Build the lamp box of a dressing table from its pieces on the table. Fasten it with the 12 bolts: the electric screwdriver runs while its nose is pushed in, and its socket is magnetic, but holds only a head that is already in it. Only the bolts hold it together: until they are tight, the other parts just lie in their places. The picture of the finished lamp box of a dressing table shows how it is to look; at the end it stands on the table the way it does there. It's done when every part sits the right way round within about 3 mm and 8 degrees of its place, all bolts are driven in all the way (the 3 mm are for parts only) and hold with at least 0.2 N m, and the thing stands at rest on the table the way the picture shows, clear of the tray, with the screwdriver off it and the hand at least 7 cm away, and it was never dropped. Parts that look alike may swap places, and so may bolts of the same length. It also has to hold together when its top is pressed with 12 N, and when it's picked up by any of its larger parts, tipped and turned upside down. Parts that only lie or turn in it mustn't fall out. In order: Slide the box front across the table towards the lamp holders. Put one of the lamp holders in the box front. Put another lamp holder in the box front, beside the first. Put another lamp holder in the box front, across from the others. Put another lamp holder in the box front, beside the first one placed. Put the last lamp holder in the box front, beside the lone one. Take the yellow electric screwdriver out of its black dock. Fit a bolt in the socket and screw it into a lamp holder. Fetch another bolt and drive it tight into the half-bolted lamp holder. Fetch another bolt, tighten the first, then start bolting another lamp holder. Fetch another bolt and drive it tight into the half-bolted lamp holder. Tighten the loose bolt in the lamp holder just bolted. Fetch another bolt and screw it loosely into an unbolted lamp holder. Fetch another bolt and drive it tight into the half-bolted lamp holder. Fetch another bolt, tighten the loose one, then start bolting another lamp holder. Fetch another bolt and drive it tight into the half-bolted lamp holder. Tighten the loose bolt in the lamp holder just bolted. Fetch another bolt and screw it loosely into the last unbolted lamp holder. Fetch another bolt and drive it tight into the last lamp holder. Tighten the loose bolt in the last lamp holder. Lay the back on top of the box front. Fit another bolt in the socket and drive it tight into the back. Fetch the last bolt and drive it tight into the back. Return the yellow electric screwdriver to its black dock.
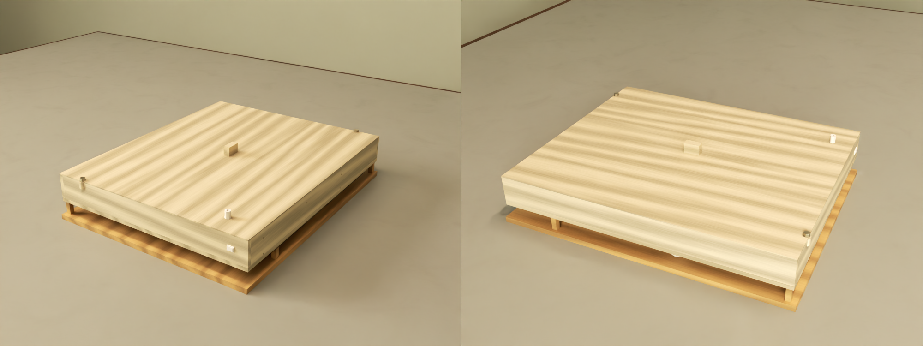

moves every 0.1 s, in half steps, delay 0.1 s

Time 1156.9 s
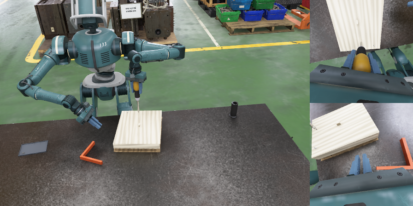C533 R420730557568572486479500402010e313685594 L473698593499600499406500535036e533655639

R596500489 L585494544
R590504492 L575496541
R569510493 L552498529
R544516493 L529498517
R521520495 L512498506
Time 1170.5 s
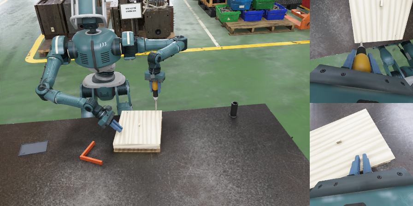C533 R447735554568572485479500402010e339688588 L497705604500600500406500535036e538655667

L498500504
L496502503
L496500500
L496500498
L502500496
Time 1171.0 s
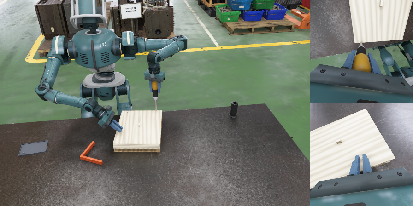C533 R447735554568572485479500402010e339688588 L497705604500600499406501534036e538655668

hold
hold
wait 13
L500504500
L500506500
L500510500
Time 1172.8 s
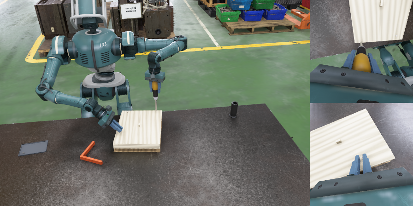C533 R447735554568572485479500402010e339688588 L497705604500600500406500535036e538655668

L500512500
L500512500
L499512502
hold
hold
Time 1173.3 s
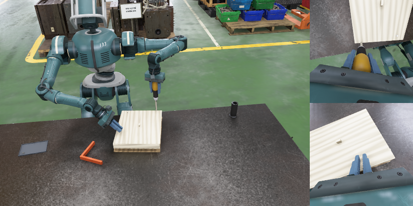C533 R447735554568572485479500402010e339688588 L497706604501600499406501534036e538655668

hold
L500510500
L500508500
L500504500
L499498502
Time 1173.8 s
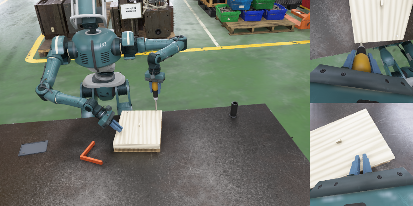C533 R447735554568572485479500402010e339688588 L497706604500600499406501534036e538655668

L499496502
hold
hold
hold
hold
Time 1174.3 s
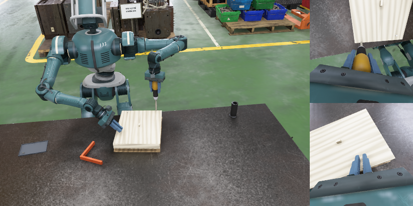C533 R447735554568572485479500402010e339688588 L497705604500600499406500535036e538655668

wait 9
L500502500
L500500500
L500496500
hold
L500496500
hold
hold
L500500500
L500502500
hold
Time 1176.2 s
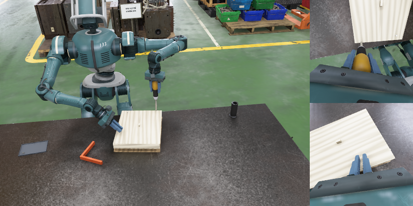C533 R447735554568572485479500402010e339688588 L497705604500600499406500535036e538655668

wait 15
L498498499
L496500500
L496500498
L497500496
L502500496
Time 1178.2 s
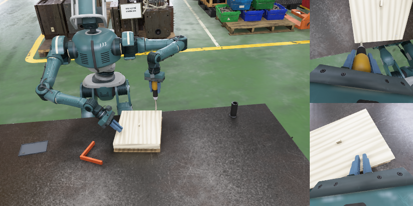C533 R447735554568572485479500402010e339688588 L497705604500600499406500535036e538655667

L504500497
L507500499
L505500503
L502500505
L497500505
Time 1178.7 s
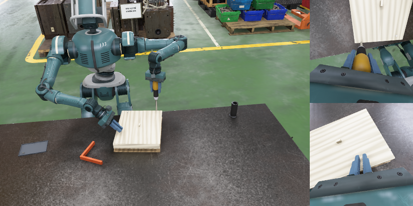C533 R447735554568572485479500402010e339688588 L498705604499600499406500535036e538655668

L496500503
L496500500
hold
L499502497
hold
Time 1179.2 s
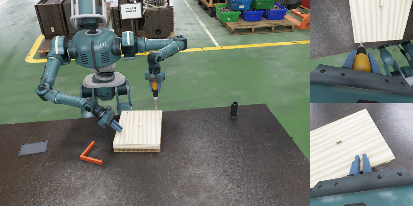C533 R447735554568572485479500402010e339688588 L497705604500600499406500534036e538655668

L504502497
L505502498
L504502502
L501502503
L498502504
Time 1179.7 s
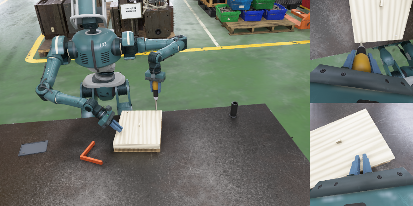C533 R447735554568572485479500402010e339688588 L497705604499600499406500535036e538655668

L496502503
L496502500
hold
L498504499
L501504498
